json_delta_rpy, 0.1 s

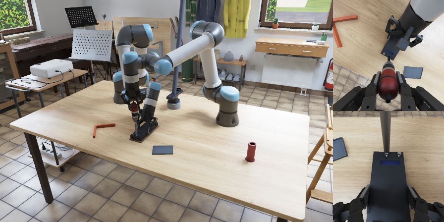R 424 1 31, 58 0 -82, 0 -100 0, 72. L 507 4 221, 0 0 -100, -50 87 0, 34. Camera 1565 768 819, -79 -42 -44, -46 89 -2

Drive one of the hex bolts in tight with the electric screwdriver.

{"right": {"grip": 0.71}, "left": {"position": {"x": 0.0, "y": 0.0, "z": -3.0}, "grip": 0.28}}
